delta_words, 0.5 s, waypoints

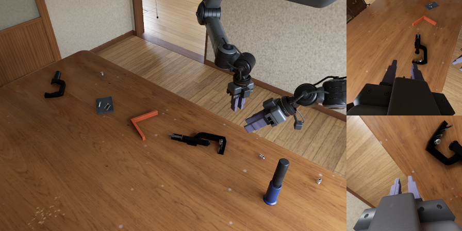R 267 796 955, 0 100 0, -90 0 -44, 22. L 262 700 740, -75 66 7, 29 24 93, 40. Base. Camera 1664, 0 66 75, 100 0 0

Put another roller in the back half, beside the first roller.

R left 1 near 1 tipaway 0 L right 63 down 72 away 12 tipnear 15 cw 7 tipright 29 B500500500
